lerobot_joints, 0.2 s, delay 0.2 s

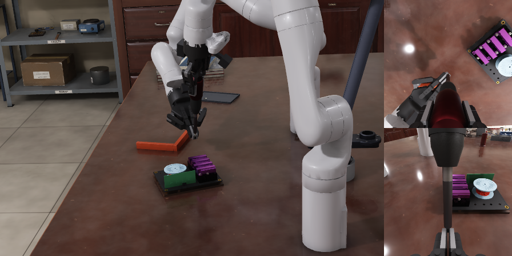R joints -38 67 -46 106 -12 49 125, 394 -155 835, -33 79 -52, 93 38 -1, 2. L joints 55 20 7 98 -12 45 -20, 366 -83 1001, 12 -29 -95, 38 90 -23, 37. Camera 175 1571 1524, 12 -92 -36, -99 -10 -7
{"right_j1.pos": -38.3, "right_j2.pos": 66.7, "right_j3.pos": -46.5, "right_j4.pos": 106.2, "right_j5.pos": -11.8, "right_j6.pos": 48.6, "right_j7.pos": 125.0, "right_grip.pos": 2, "left_j1.pos": 55.3, "left_j2.pos": 19.8, "left_j3.pos": 7.1, "left_j4.pos": 98.2, "left_j5.pos": -11.6, "left_j6.pos": 45.3, "left_j7.pos": -20.3, "left_grip.pos": 44}

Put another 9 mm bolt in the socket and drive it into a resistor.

{"right_j1.pos": -34.7, "right_j2.pos": 66.3, "right_j3.pos": -42.0, "right_j4.pos": 103.3, "right_j5.pos": -14.0, "right_j6.pos": 52.8, "right_j7.pos": 116.2, "right_grip.pos": 0, "left_j1.pos": 55.5, "left_j2.pos": 19.8, "left_j3.pos": 7.2, "left_j4.pos": 98.4, "left_j5.pos": -11.4, "left_j6.pos": 45.1, "left_j7.pos": -20.4, "left_grip.pos": 0}
